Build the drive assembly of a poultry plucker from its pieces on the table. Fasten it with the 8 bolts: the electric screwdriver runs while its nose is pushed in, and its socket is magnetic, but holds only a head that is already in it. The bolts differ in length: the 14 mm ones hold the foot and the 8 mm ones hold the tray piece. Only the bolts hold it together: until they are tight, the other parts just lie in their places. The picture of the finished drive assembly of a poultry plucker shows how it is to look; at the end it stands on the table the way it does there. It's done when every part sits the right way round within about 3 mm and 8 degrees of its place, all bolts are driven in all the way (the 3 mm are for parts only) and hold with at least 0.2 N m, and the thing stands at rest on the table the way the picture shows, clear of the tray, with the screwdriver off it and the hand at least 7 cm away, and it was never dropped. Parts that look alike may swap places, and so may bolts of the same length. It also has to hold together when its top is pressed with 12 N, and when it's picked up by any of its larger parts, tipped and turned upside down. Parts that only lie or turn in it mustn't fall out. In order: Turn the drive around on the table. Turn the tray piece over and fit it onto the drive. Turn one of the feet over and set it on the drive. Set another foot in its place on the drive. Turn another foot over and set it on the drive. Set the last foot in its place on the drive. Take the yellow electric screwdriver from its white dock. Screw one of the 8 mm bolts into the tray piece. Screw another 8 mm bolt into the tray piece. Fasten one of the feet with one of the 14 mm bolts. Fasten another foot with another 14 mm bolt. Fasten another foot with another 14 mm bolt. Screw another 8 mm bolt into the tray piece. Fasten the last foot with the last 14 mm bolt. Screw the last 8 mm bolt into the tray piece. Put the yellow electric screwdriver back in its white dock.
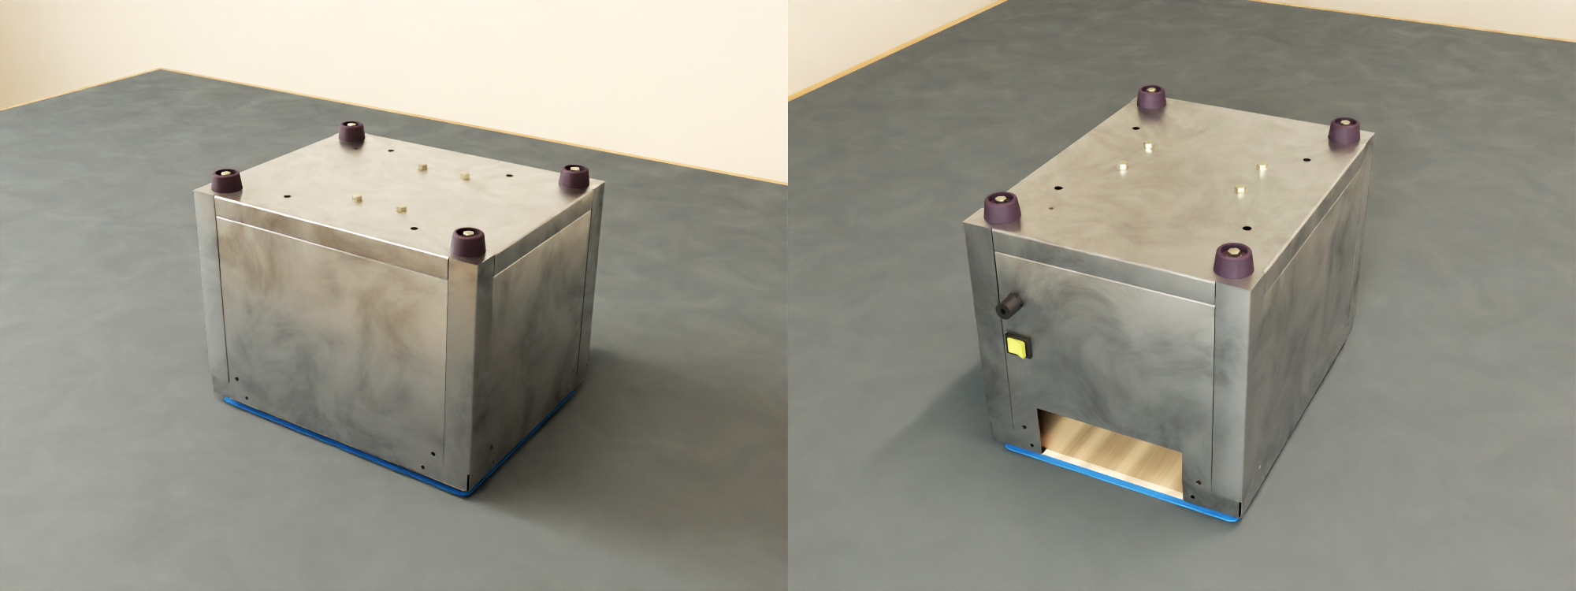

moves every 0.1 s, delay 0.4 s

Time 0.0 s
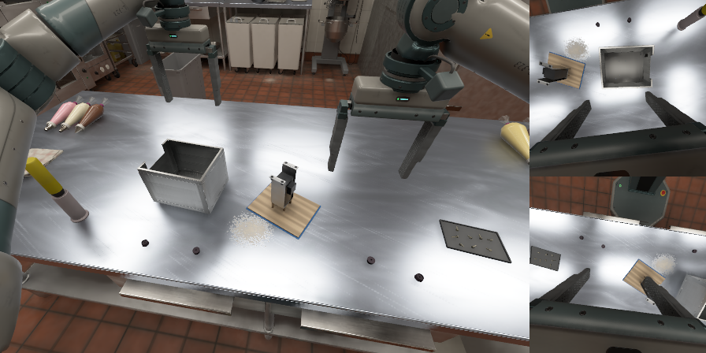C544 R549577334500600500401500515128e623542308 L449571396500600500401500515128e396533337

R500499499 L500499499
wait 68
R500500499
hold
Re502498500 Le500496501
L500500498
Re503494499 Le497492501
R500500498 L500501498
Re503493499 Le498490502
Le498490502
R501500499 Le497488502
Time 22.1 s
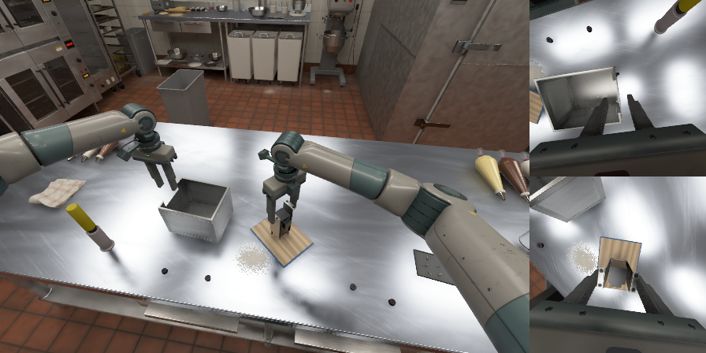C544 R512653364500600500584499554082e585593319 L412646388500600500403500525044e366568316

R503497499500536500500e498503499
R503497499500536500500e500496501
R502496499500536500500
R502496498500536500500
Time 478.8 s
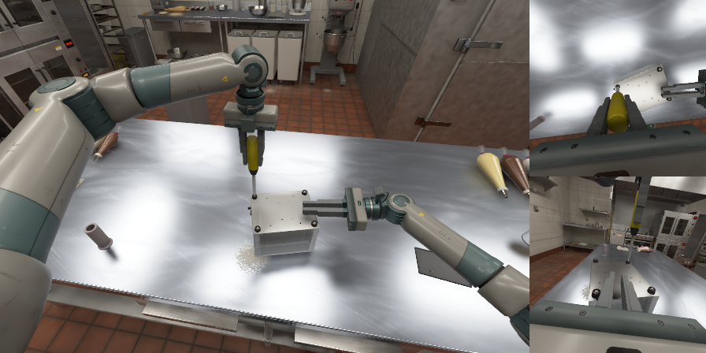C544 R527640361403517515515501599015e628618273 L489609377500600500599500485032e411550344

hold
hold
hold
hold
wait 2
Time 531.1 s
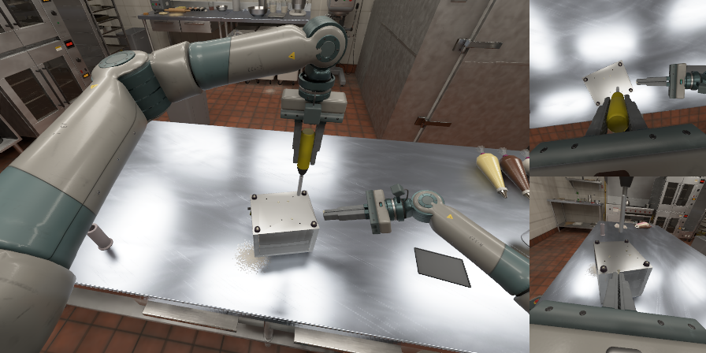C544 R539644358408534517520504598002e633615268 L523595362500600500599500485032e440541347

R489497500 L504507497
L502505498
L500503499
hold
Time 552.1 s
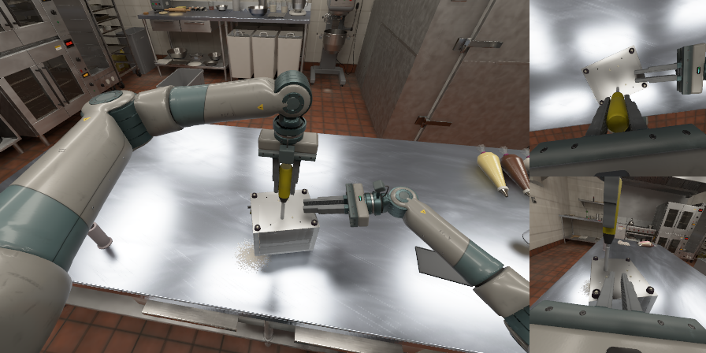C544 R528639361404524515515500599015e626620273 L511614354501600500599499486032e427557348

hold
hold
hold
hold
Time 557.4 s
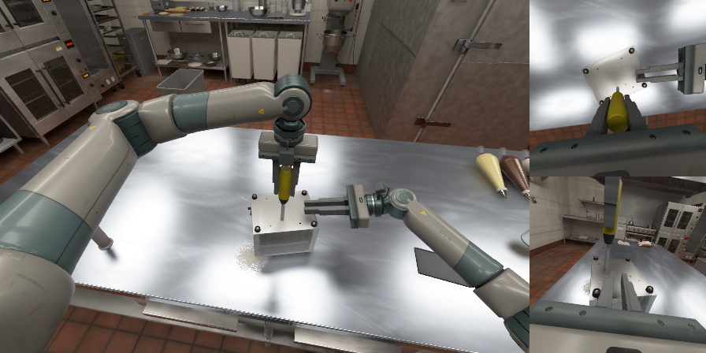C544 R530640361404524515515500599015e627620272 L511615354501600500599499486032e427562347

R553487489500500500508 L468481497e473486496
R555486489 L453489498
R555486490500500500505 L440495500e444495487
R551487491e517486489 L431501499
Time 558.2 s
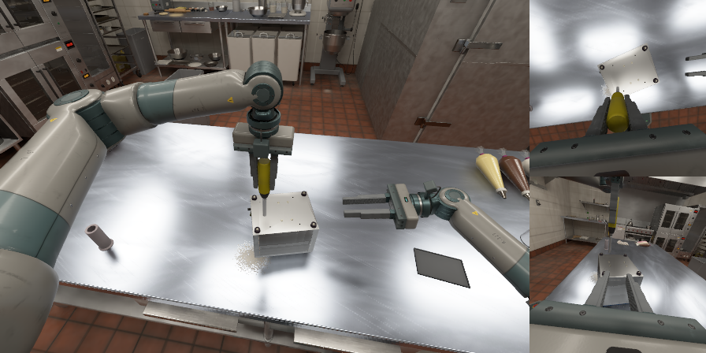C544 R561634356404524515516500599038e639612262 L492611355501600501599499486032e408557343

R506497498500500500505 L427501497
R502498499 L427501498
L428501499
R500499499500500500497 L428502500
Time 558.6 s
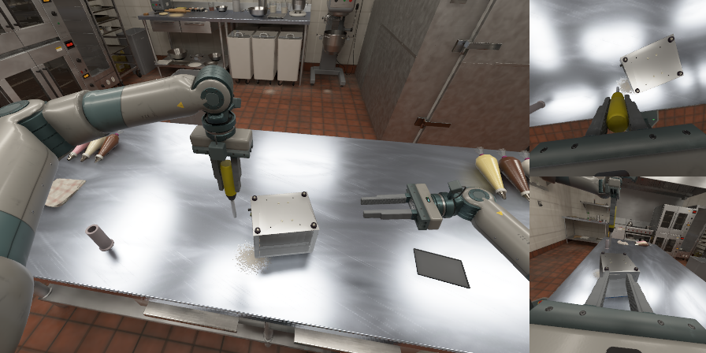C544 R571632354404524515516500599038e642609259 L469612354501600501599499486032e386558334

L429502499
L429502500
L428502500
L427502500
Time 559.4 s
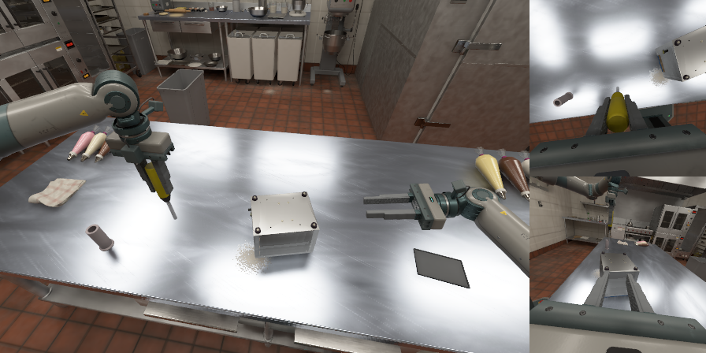C544 R571632354404524515516501599040e643609260 L422614354501600500599499485032e353559305

L429501499
L429501499
L429500500
L430500499
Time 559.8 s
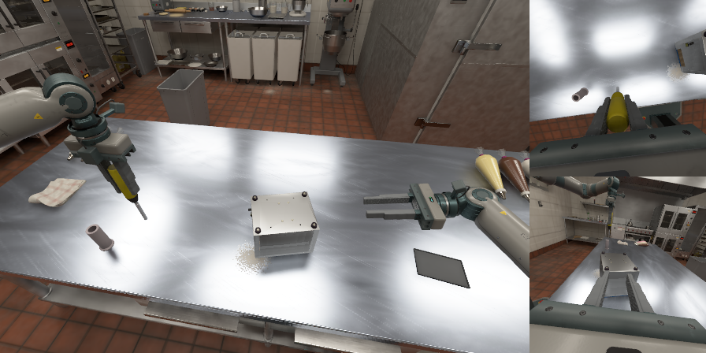C544 R572632355404524515516501599040e643609260 L399615355501600500599499486032e344557289

L432501497
L439505497
L449508498
L465511498
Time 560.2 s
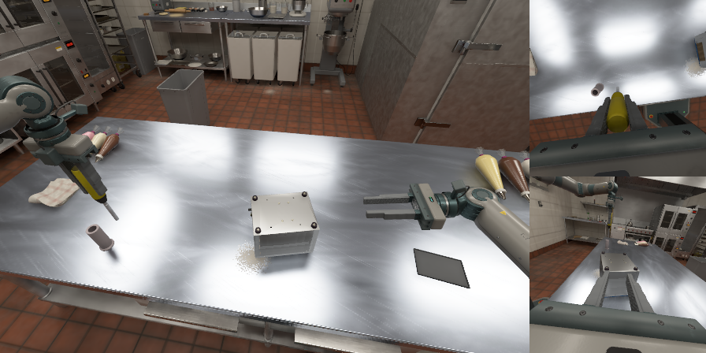C544 R572632355404524515516501599040e643609260 L376616355501600500599499485032e339556278

L479513499
L490512499
L496509498
L499505498
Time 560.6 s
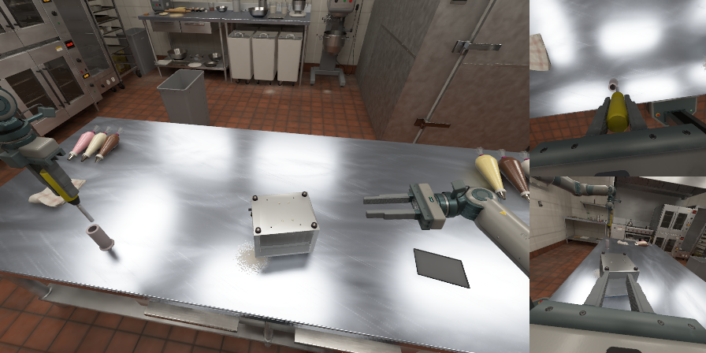C544 R572632355404524515516501599040e643609260 L358619354501600500599499486032e337555272

hold
hold
hold
hold
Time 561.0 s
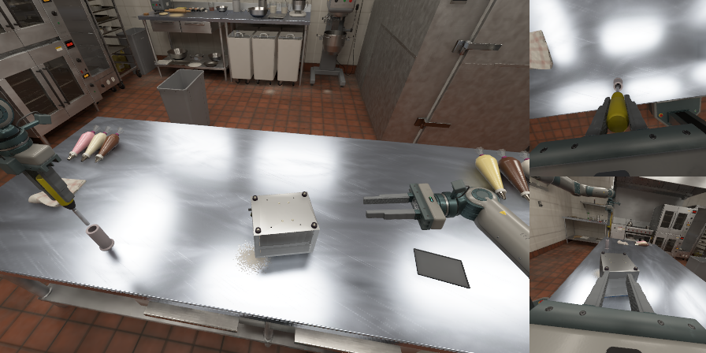C544 R572632355404524515516501599040e643609260 L355623354500600500599500486032e337555271

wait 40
L501498499
L501501499
L501504499
L502509499
L502513499
L502518498
L502522498
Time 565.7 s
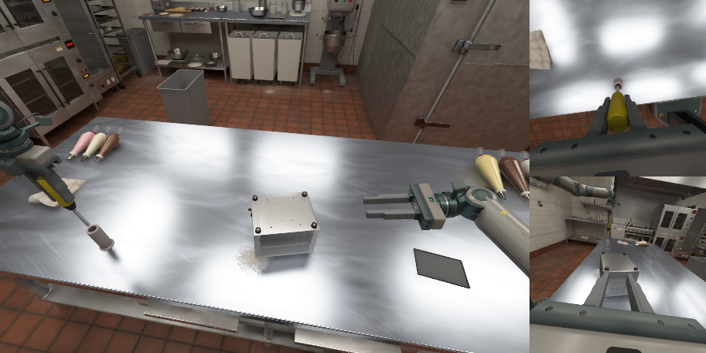C544 R572632355404524515516501599040e643609260 L355624354500600501599500486032e337556271

L502527498
L502532498
L501535498
L501535498
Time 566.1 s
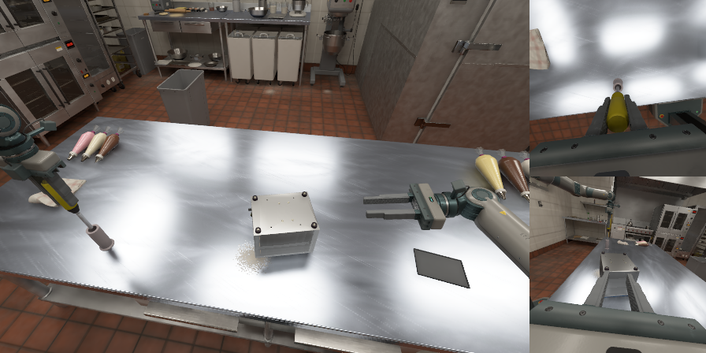C544 R572632355404524515516501599040e643609260 L355629354500600500599500486032e337556271

L500532499
L500528499
L500522499
L500517499
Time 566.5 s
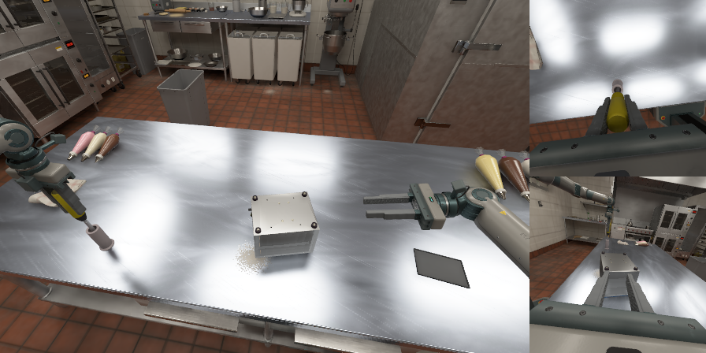C544 R572632355404524515516501599040e643609260 L356640354501600500599500486032e337558272

L500511499
L500508499
L500505499
L500503499
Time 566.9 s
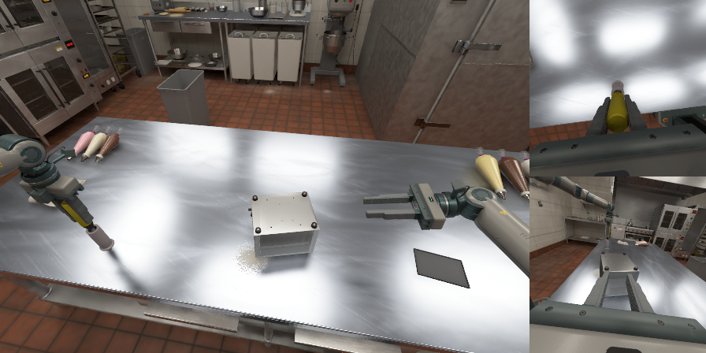C544 R572632355404524515516501599040e643609260 L356650354500600500599500486032e338560274

L500502499
hold
hold
hold
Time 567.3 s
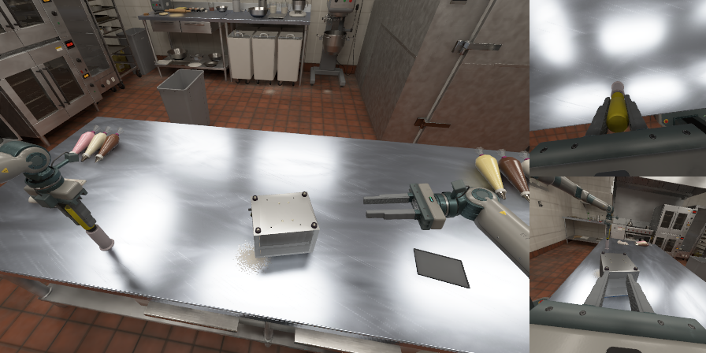C544 R572632355404524515516501599040e643609260 L355653354501600500599499486032e338561274

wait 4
L500503499500500500516
hold
L500502499
hold
hold
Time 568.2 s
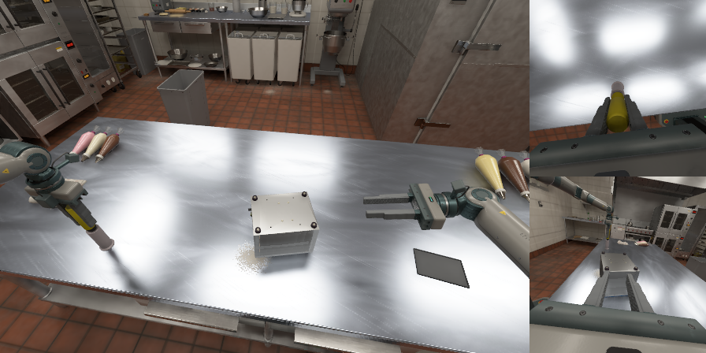C544 R571632355404524515516501599040e642609260 L355653355501600500599500486040e338561275

hold
hold
hold
hold
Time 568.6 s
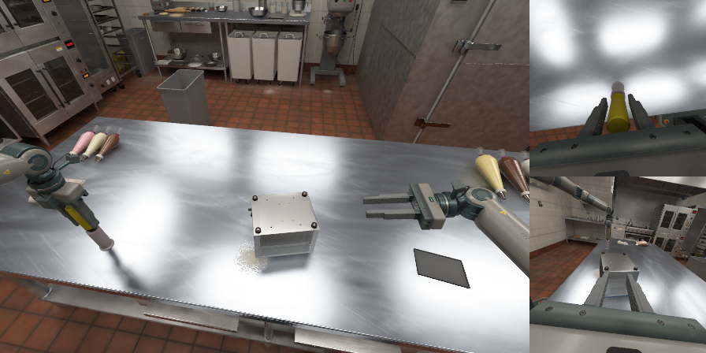C544 R572632355404524515516501599040e643609260 L355654354501600500599499486048e338561274

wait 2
L501498499
L501495499
L501489499500500500503
L501480498
L501471498500500500503
L501462499
L501457499500500500503
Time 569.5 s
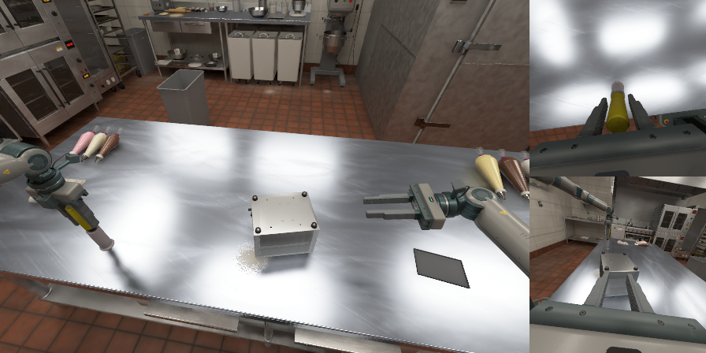C544 R572632355404524515516501599040e643609260 L356653354501600500599499486051e338561274

L500453500
L500453499
L500456499
L500463498500500500503
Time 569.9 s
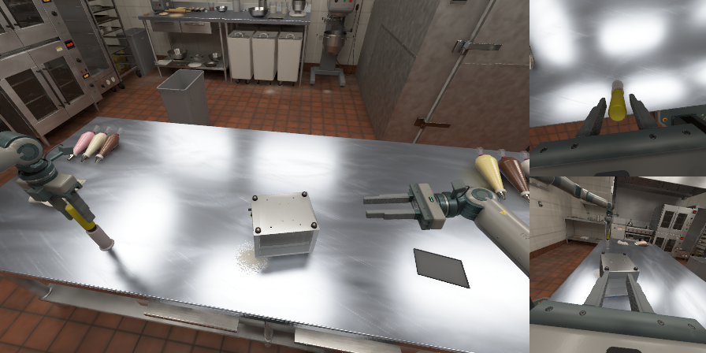C544 R572632355404524515516501599040e643609260 L356642354501600501599500486057e337559272

L500472499
L500481499
L500489499
hold
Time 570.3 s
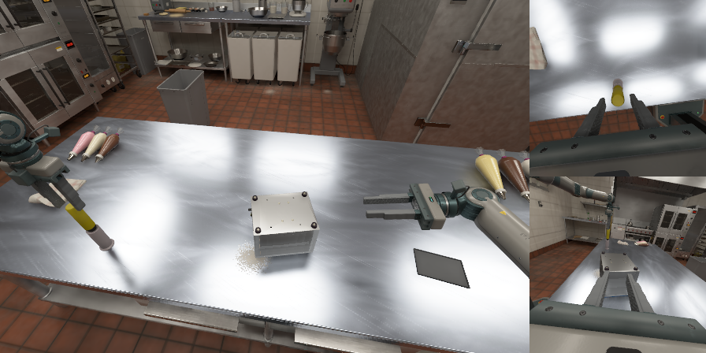C544 R572632355404524515516501599040e643609260 L355628354501600501599500486060e337556271

L500497499
hold
hold
hold
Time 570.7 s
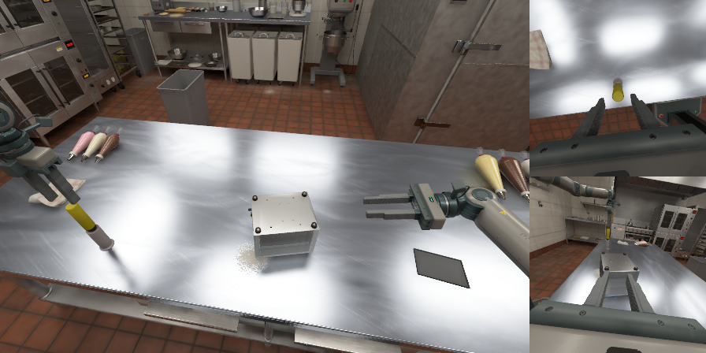C544 R572632355404524515516501599040e643609260 L355624354501600501599499486060e337556270

hold
hold
hold
hold
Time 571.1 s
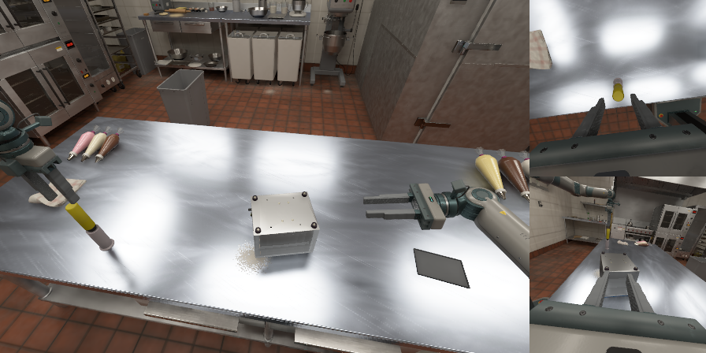C544 R572632355404524515516501599040e643609260 L355624354501600501599499486060e337556271

hold
hold
hold
hold
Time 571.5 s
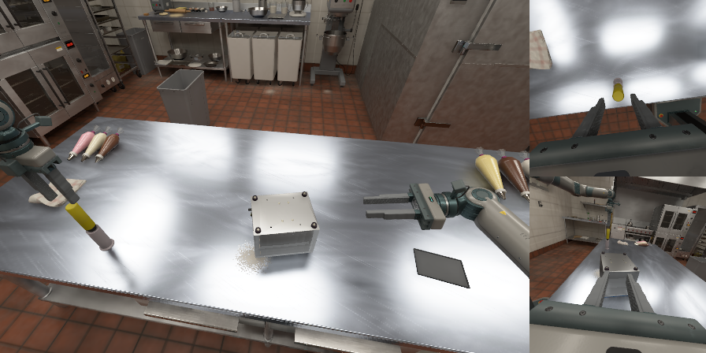C544 R572632355404524515516501599040e643609260 L355624354501600501599499486060e337556271

done
